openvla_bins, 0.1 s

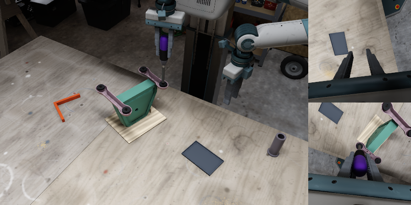R 38 -190 1073, 0 72 70, -95 -22 22, 33. L 289 -18 1061, 0 71 70, 70 -50 51, 40. Base. Camera 976, 0 -72 -70

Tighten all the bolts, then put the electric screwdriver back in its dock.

128 129 129 128 128 128 46 128 128 128 128 128 128 80 128 128 128
